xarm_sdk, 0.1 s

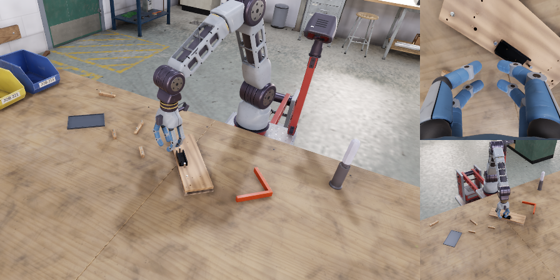R 802 -180 86, 0 0 -100, 27 96 0, 24, tips 18 -20 146, 18 20 146, -18 20 146, -18 -20 146. Base. Camera 1562 265 764, -75 -28 -59, -42 91 9
arm.set_servo_cartesian([802.0, -179.6, 85.7, 179.8, -0.3, 164.2])
arm.set_gripper_position(160)
arm.move_thumb(18.4, -20.1, 146.3)
arm.move_index(18.4, 19.6, 146.3)
arm.move_middle(-18.4, 19.7, 146.5)
arm.move_ring(-18.4, -19.5, 146.3)
base.move(0.0, 0.0, 0.0)

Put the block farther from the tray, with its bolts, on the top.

arm.set_servo_cartesian([803.3, -194.4, 84.6, 180.3, -0.2, 148.2])
arm.set_gripper_position(163)
arm.move_thumb(18.4, -19.5, 146.5)
arm.move_index(18.4, 20.0, 146.4)
arm.move_middle(-18.4, 20.0, 146.2)
arm.move_ring(-18.4, -19.9, 146.5)
base.move(0.0, -0.1, 0.0)
